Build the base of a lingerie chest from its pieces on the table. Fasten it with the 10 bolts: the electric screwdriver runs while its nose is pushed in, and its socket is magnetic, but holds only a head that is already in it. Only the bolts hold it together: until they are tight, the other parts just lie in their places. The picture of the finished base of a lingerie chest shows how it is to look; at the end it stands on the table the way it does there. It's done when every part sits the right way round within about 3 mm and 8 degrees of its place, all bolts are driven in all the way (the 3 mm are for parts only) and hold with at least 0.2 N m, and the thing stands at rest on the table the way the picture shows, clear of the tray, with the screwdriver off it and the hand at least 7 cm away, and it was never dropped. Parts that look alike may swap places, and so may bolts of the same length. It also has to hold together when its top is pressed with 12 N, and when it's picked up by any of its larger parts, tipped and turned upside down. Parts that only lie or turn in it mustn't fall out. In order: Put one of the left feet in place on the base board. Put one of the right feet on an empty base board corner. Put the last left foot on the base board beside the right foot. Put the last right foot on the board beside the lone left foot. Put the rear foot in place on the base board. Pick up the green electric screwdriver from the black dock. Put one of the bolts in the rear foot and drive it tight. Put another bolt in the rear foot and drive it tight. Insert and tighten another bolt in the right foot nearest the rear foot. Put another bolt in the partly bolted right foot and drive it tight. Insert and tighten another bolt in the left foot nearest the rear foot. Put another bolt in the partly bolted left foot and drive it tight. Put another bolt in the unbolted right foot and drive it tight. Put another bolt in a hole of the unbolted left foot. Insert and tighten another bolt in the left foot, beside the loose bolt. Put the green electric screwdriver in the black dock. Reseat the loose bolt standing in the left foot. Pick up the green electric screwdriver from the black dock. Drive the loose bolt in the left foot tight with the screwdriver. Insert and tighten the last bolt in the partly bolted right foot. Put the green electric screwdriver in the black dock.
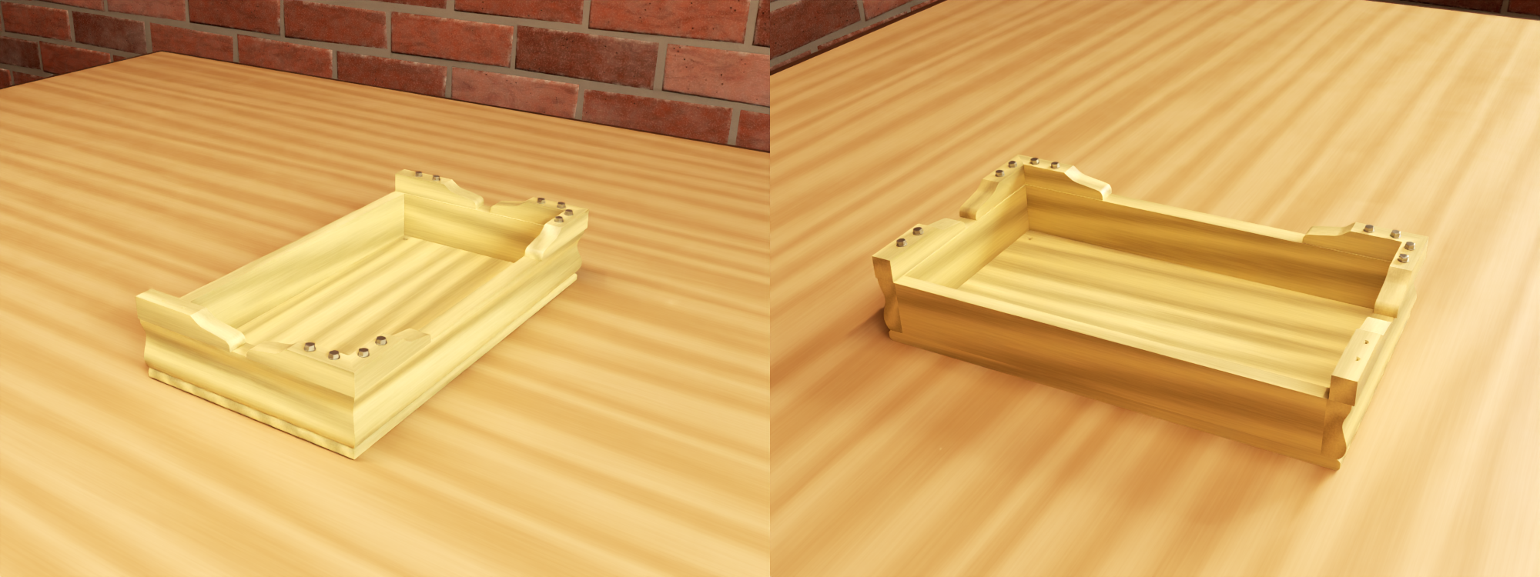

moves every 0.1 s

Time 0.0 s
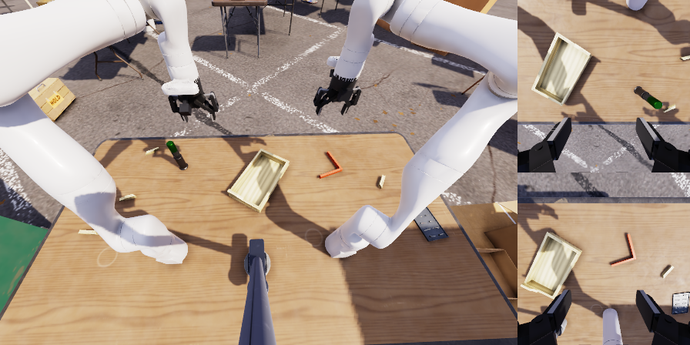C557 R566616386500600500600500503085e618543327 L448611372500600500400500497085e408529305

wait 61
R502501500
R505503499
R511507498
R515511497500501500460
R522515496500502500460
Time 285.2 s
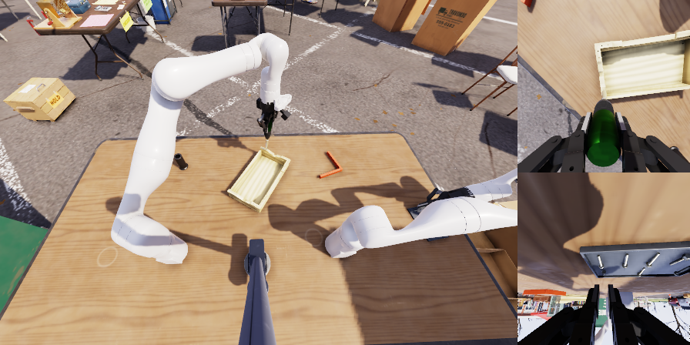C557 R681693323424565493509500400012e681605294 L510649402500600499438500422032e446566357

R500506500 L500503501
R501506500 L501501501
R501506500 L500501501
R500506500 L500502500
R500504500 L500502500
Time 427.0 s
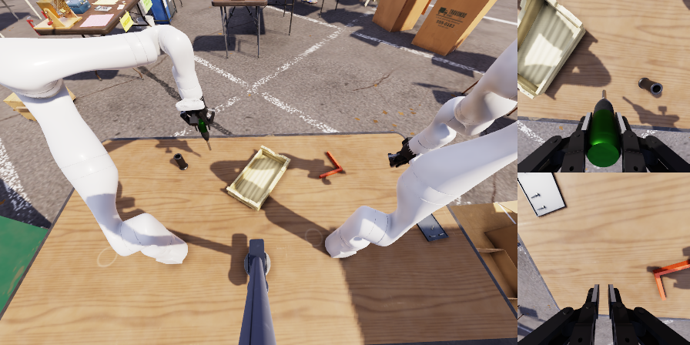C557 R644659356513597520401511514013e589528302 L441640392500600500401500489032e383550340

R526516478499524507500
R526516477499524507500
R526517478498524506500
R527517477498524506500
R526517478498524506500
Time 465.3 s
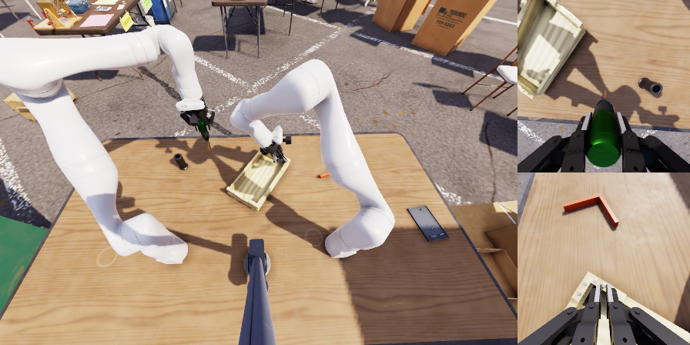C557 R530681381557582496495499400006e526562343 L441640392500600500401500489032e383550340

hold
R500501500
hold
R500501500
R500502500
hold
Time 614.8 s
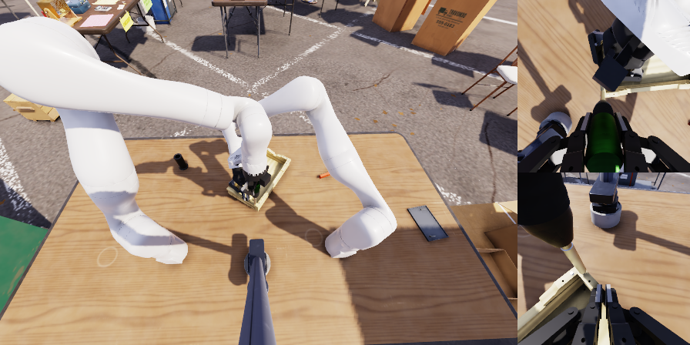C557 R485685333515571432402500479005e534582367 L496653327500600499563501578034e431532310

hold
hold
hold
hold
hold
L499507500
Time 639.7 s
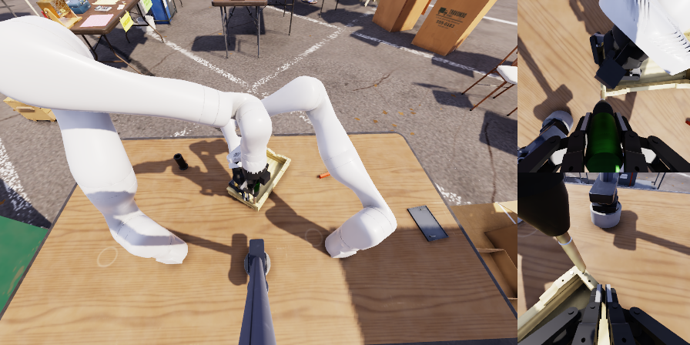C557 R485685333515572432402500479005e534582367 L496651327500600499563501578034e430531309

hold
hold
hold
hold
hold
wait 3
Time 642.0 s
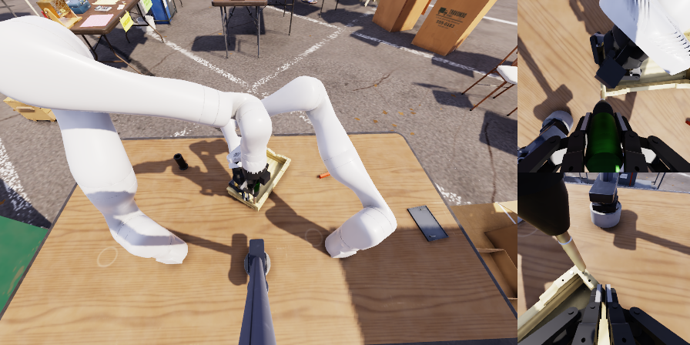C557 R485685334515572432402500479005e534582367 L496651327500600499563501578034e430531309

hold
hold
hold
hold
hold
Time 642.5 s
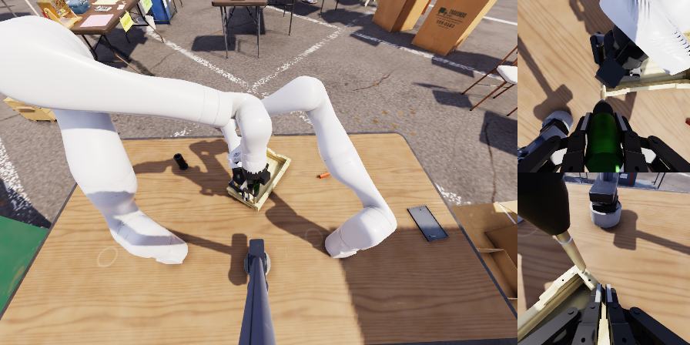C557 R485685334515572432402500479005e534582367 L496651327500600499563501578034e430531309

hold
hold
hold
hold
hold
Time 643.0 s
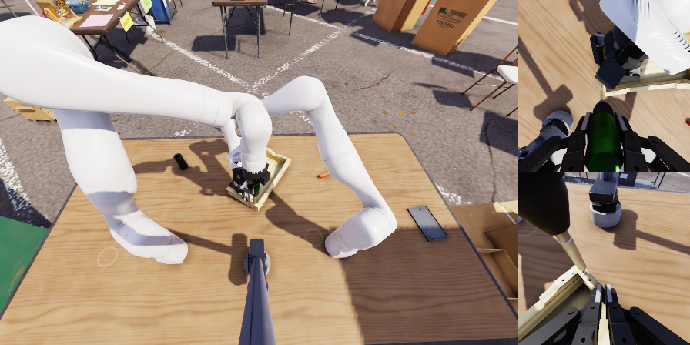C557 R485685334515572432402500479005e534582367 L496651327500600499563501578034e430531309

hold
hold
hold
hold
hold
hold
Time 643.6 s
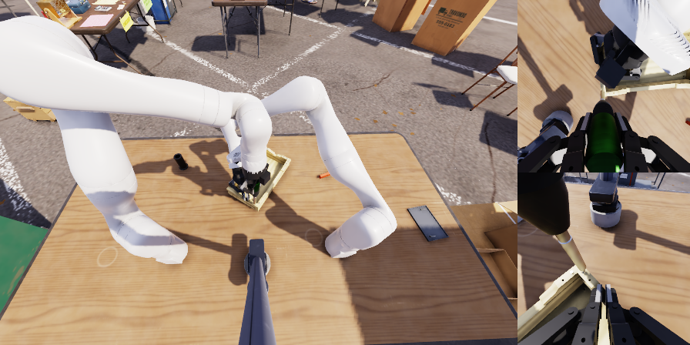C557 R485685334515572432402500479005e534582367 L496651327500600499563501578034e430531309

hold
hold
L501500500
L501501501
L501502501
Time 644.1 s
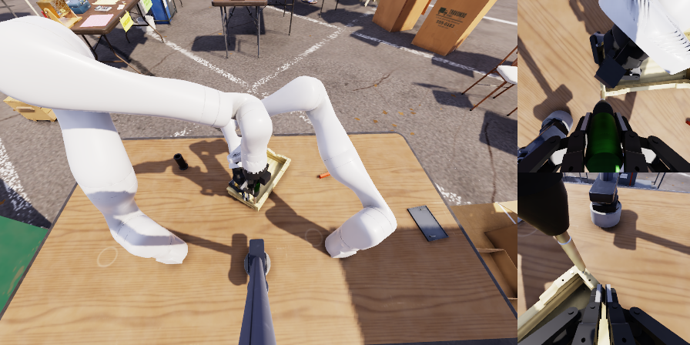C557 R485685334515572432402500479005e534582367 L496651327500600499563501578034e430532309

L500502501
L500502500
L500501500
L499501500
L499501500
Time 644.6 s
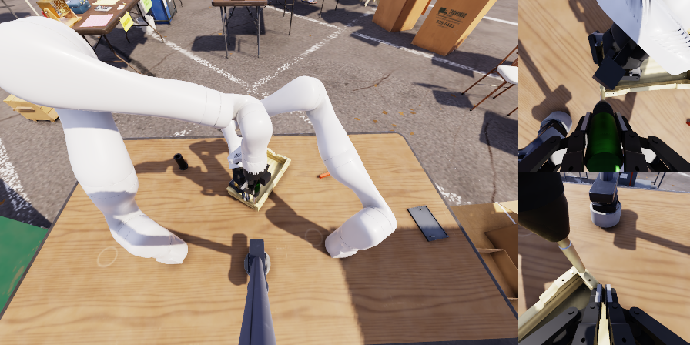C557 R485685334515572432402500479005e534582367 L496652327500600499563501578034e431532310

hold
L500500500
hold
hold
hold
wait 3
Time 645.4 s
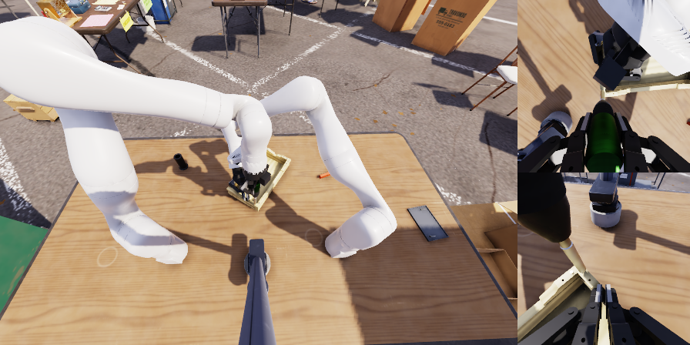C557 R485685334515572432402500479005e534582367 L496652327500600499563501578034e431532310

hold
hold
hold
hold
hold
hold
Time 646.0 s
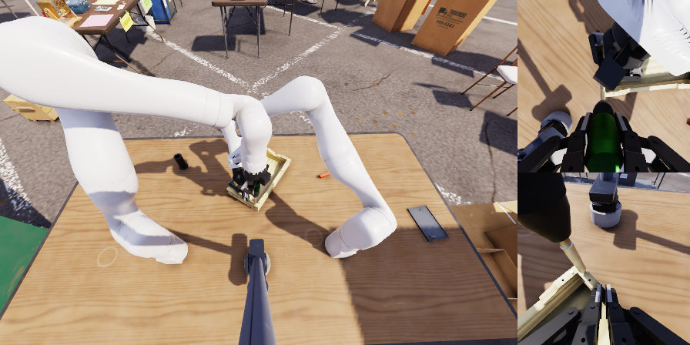C557 R485685334515572432402500479005e534582367 L496652327500600499563501578034e431532310

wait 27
L501501501
hold
L501500501
hold
L501501501
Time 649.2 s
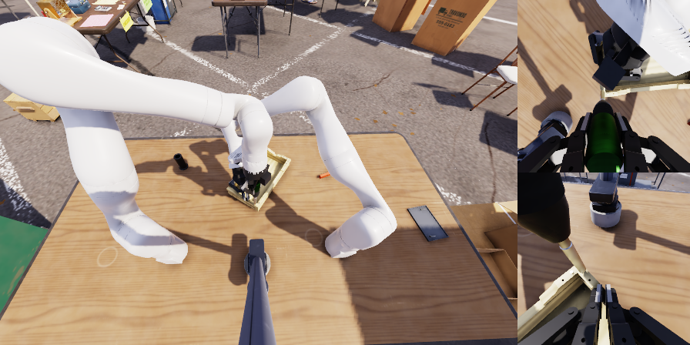C557 R485685334515572432402500479005e534582367 L496652327499600499563501578034e431532311

hold
L501501502
hold
L501501501
L501501501
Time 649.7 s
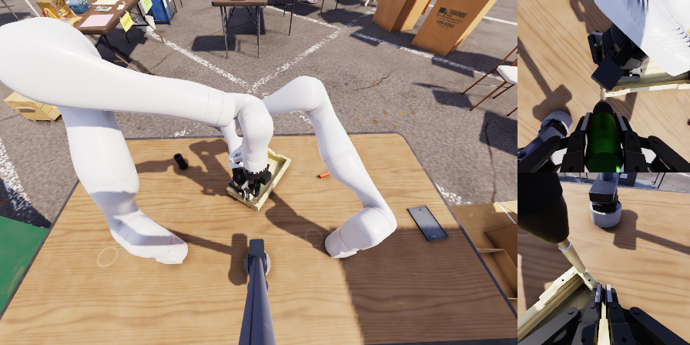C557 R485685334515572432402500479005e534582367 L496652327499600498563502578034e431532311

hold
hold
hold
hold
hold
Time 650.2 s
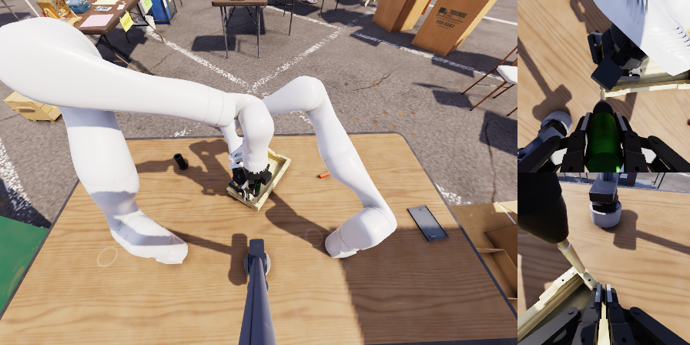C557 R485685334515572432402500479005e534582367 L496652327499600498563502578034e432532311

hold
hold
hold
hold
hold
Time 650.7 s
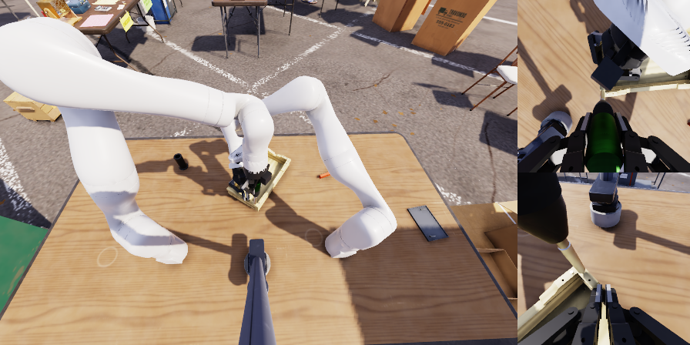C557 R485685334515572432402500479005e534582367 L496652327499600499563502578034e432532311

hold
hold
hold
hold
hold
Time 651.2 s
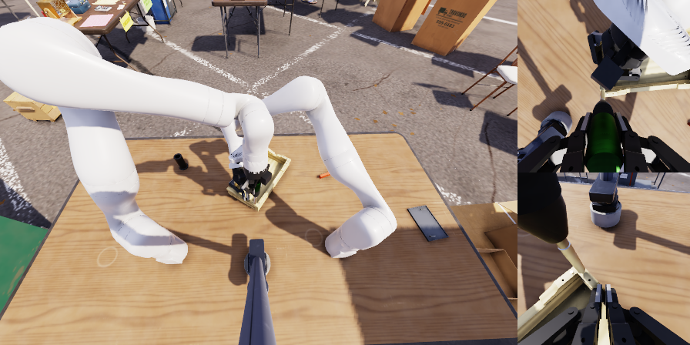C557 R485685334515572432402500479005e534582367 L496652327499600499563502578034e432532311

hold
hold
hold
hold
hold
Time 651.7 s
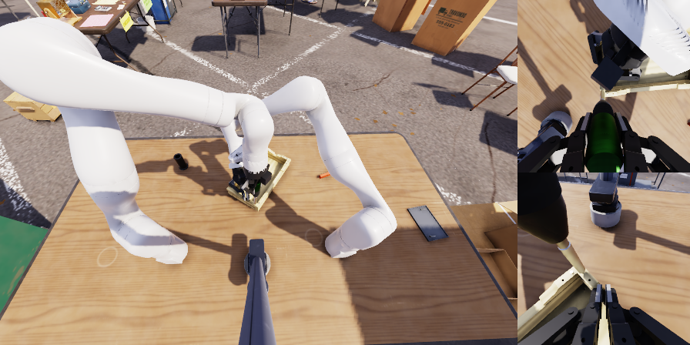C557 R485685334515572432402500479005e534582367 L496652327499600498563502578034e432532311

hold
hold
hold
hold
hold
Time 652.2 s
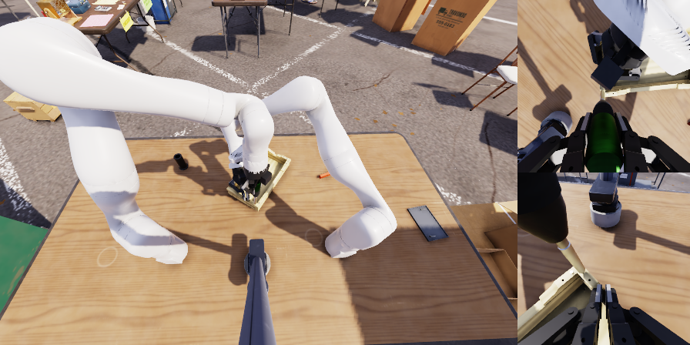C557 R485685334515572432402500479005e534582367 L496652327499600499563502578034e432532311

hold
hold
hold
hold
hold
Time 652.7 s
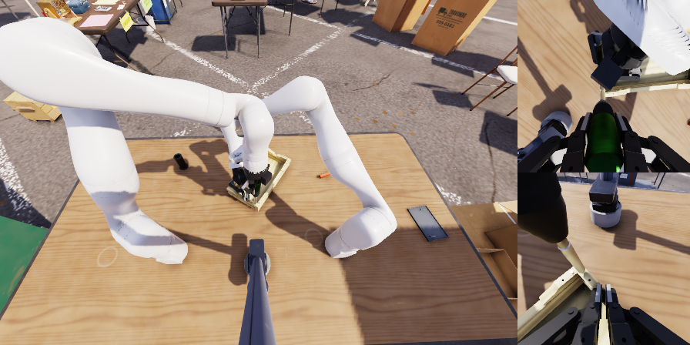C557 R485685334515572432402500479005e534582367 L496652327499600499563502578034e432532311

hold
hold
hold
hold
hold
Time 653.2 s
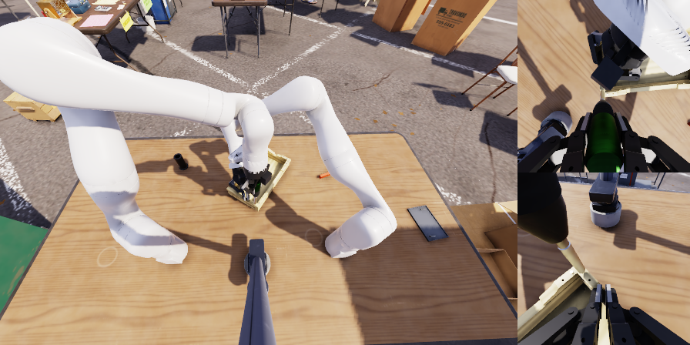C557 R485685334515572432402500479005e534582367 L496652327499600498563502578034e431532311

hold
hold
hold
L500500500
L499499499
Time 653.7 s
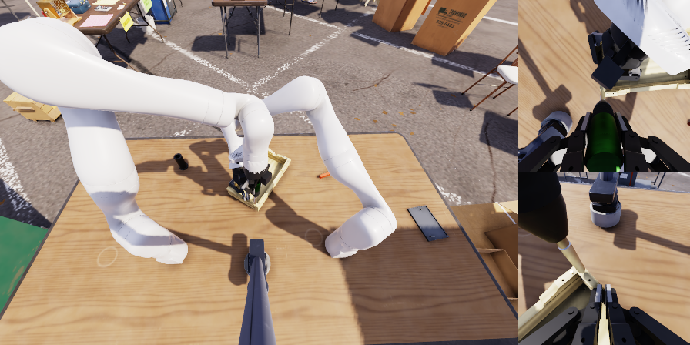C557 R485685334515572432402500479005e534582367 L496652327499600499563502578034e432532311

L498498499
L498497499
L498496498
L497497497
L496498497
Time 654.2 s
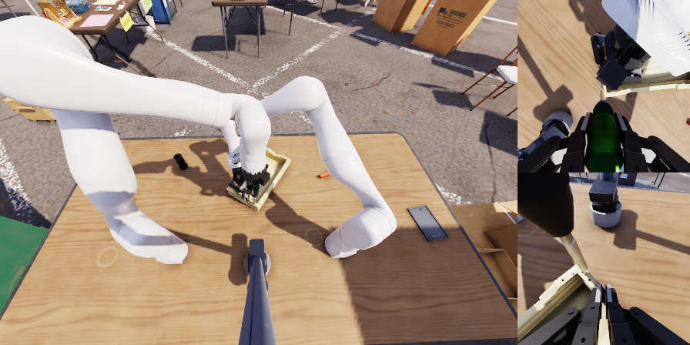C557 R485685334515572432402500479005e534582367 L495651326500600499563501578034e430531309

L495500497
L496501497
L497503498
L499503500
L500503500
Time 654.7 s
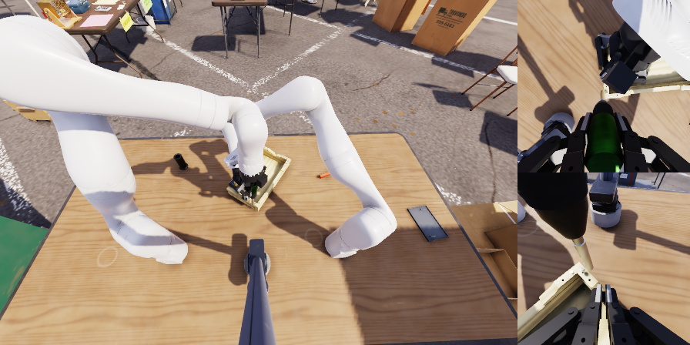C557 R485685334515572432402500479005e534582367 L493652325500600499563501578034e429531308

L501502500
L501502500
hold
L501500500
L501499501
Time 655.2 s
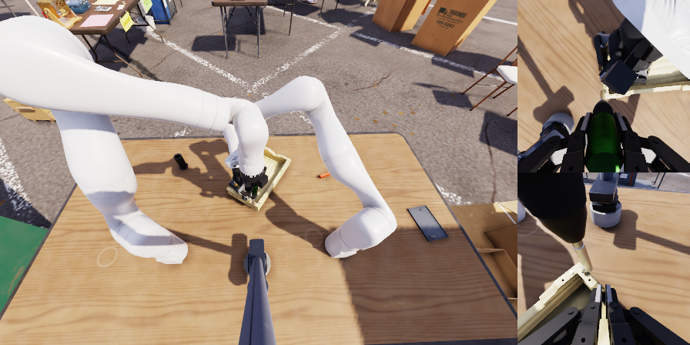C557 R485685334515572432402500479005e534582367 L494654326500600499563501578034e430531309

L502499501
hold
L502499501
hold
L502499501
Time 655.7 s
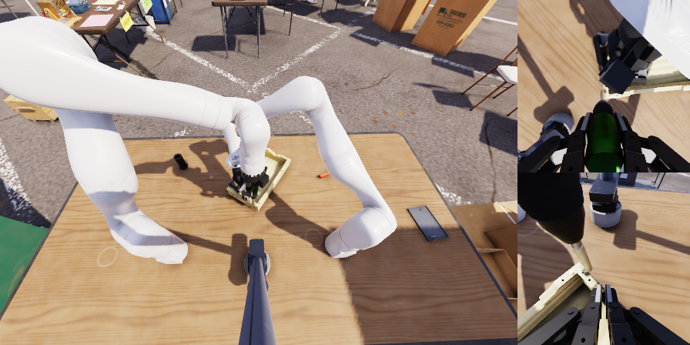C557 R485685334515572432402500479005e534582367 L494654326499600499563502578034e431532310

L502498501
hold
hold
L501499501
hold
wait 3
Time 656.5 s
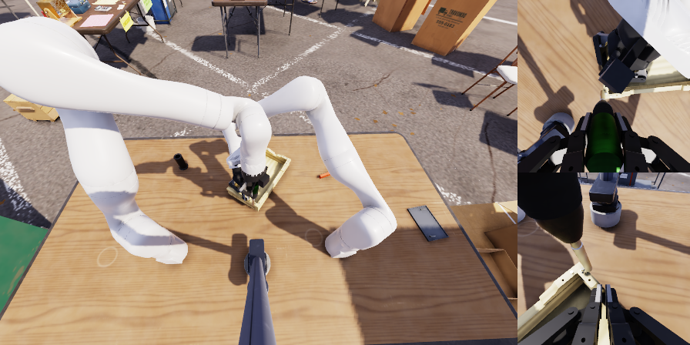C557 R485685334515572432402500479005e534582367 L494653326498600499563502578034e431532310

hold
hold
hold
hold
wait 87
L502499501
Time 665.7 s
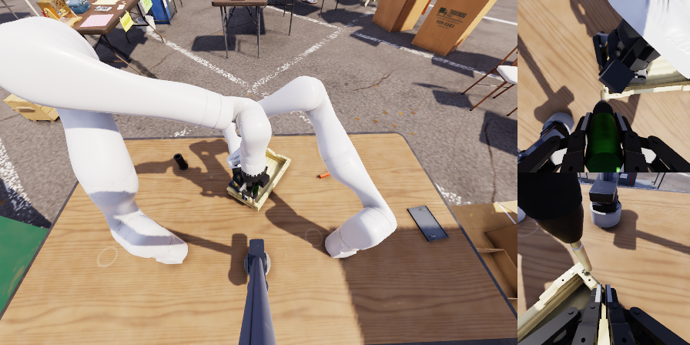C557 R485685334515572432402500479005e534582367 L494653326498600499563502578034e431532310

hold
L502498502
hold
L502498502
hold
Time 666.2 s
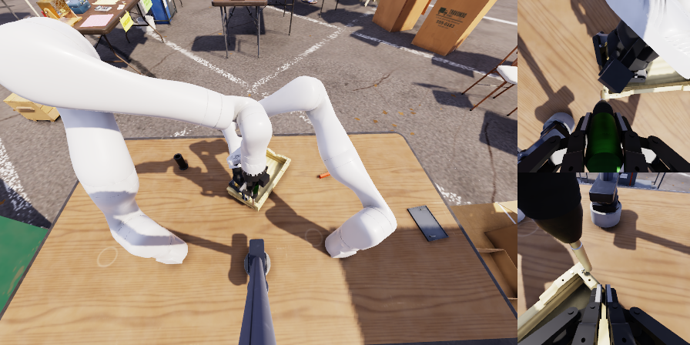C557 R485685334515572432402500479005e534582367 L495653326498600498563503578034e431532310

L502498501
hold
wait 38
L500499501
L499499500
L498499499
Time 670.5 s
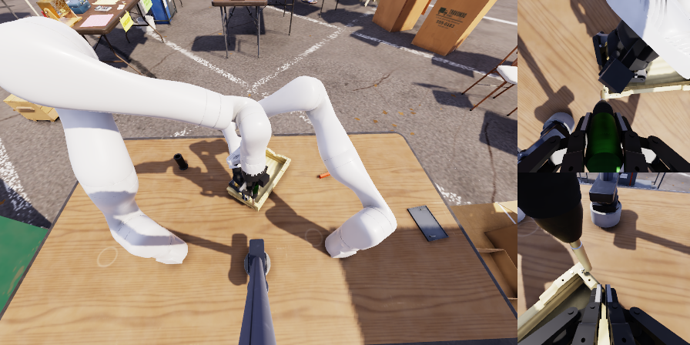C557 R485685334515572432402500479005e534582367 L494653326499600498563502578034e431532310

L498498499
L498497499
L498496499
L499495499
L500495499
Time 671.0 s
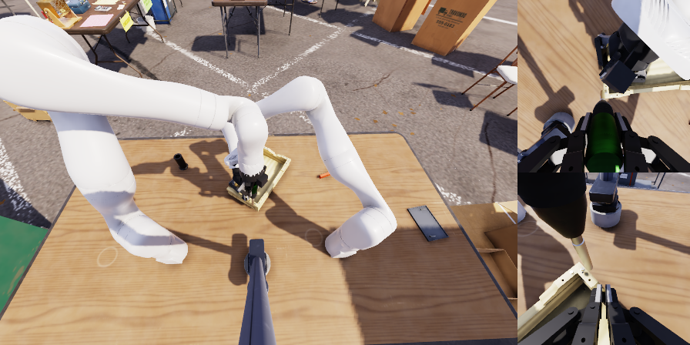C557 R485685334515572432402500479005e534582367 L493652325500600499563501578034e429531308

L501495501
hold
L500498501
L500499500
hold
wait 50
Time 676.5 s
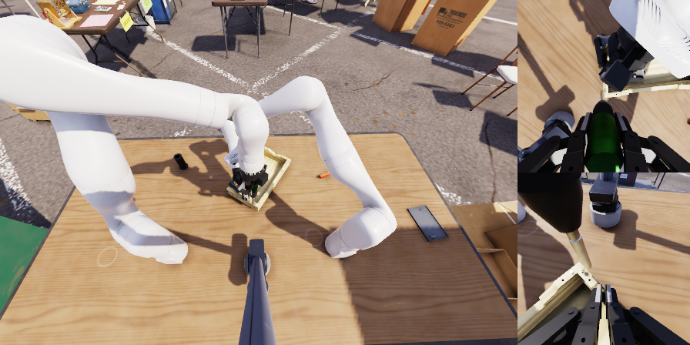C557 R485685334515572432402500479005e534582367 L494651326500600499563501578034e429531307

hold
hold
hold
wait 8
L500496500
L500492500
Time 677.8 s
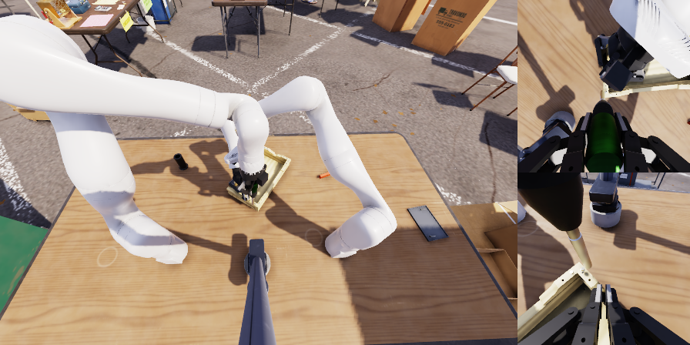C557 R485685334515572432402500479005e534582367 L494650326500600499563501578034e429531307

L499486500
L496482499
L487480497
L477482494
R500499499 L465487491
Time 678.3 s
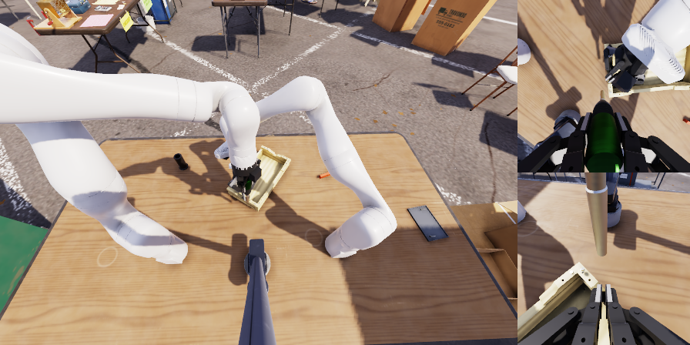C557 R485685334515572432402500479005e534582367 L487641324500600500563500578034e422528299

R500496499 L456492490500500500500
R500492500 L451497491
R500490502 L450499493501500500500
R500486504 L449500500
R504481505500500500507 L450500507
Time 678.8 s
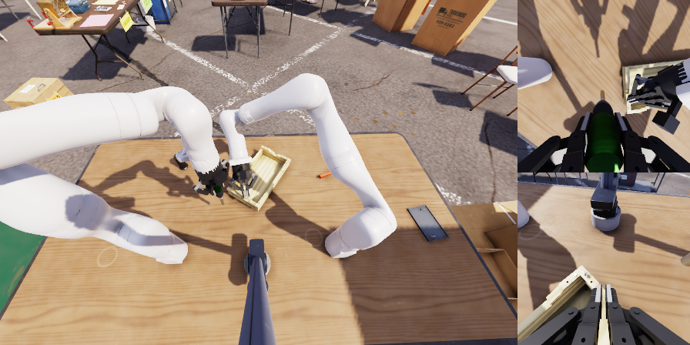C557 R485681334515572432402500479005e535580366 L464640321501600501563499578034e410527272

R516480505501501500500 L452500514500499500500
R530484503501502499500e527478499 L454500519
R543490501503503497500 L456500524501500500500
R551495500505505495500 L458501526
R554498498506508494500 L463501525
